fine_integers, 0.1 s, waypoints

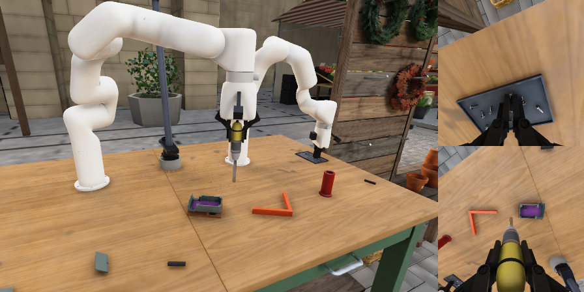R 445 105 278, 0 0 -100, -47 -88 0, 31. L 173 750 29, -7 0 -100, 94 -33 -7, 5. Camera 1054 -230 480, -86 39 -33, 41 91 3
44498,10495,27751,-30463,7654,80,3144,17329,74997,2917,-25275,-17877,890,467

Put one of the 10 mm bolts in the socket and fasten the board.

44521,10445,27910,-30476,7823,64,0,17284,75155,2718,-25326,-17924,1054,734
